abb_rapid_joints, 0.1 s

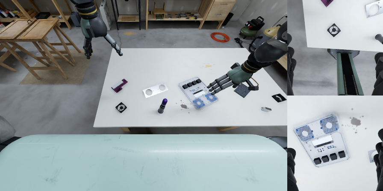R joints 142 73 -143 111 -83 12 22, 430 -455 313, 0 0 -100, -17 99 0, 126, tips 0 -75 145, 23 74 147, 0 74 147, -23 74 147. L joints 133 30 -116 98 -84 35 -119, 527 190 467, 0 0 -100, 0 -100 0, 126, tips 0 76 145, 23 -74 147, 0 -74 147, -23 -74 147. Torso joints 815. Base. Head 0 60. Camera 121 3 765, 50 0 -87, 0 -100 0
T_ROB_R: MoveAbsJ [142.3,72.9,-143.1,111.2,-82.9,11.6,22.5], vmax, fine, tool0;
T_ROB_R: g_MoveTo 126.1;
T_ROB_R: Set_thumb [0.0,-75.3,145.1];
T_ROB_R: Set_index [23.0,73.7,146.7];
T_ROB_R: Set_middle [0.0,73.7,146.7];
T_ROB_R: Set_ring [-23.0,73.7,146.7];
T_ROB_L: MoveAbsJ [132.6,30.4,-115.8,97.6,-83.7,35.2,-119.2], vmax, fine, tool0;
T_ROB_L: g_MoveTo 126.1;
T_ROB_L: Set_thumb [0.0,75.7,144.9];
T_ROB_L: Set_index [23.0,-74.1,146.5];
T_ROB_L: Set_middle [0.0,-74.1,146.5];
T_ROB_L: Set_ring [-23.0,-74.1,146.5];
Set_torso [815.1];
Set_base [0.0,0.0,0.0];
Set_head [-0.1,60.1];

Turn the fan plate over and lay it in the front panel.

T_ROB_R: MoveAbsJ [142.4,73.1,-143.2,111.1,-83.0,11.6,22.2], vmax, fine, tool0;
T_ROB_R: Set_index [23.0,73.6,146.8];
T_ROB_R: Set_middle [0.0,73.6,146.8];
T_ROB_R: Set_ring [-23.0,73.6,146.8];
T_ROB_L: MoveAbsJ [132.6,30.3,-115.7,97.6,-83.8,35.2,-119.1], vmax, fine, tool0;
Set_base [-1.7,24.6,0.0];
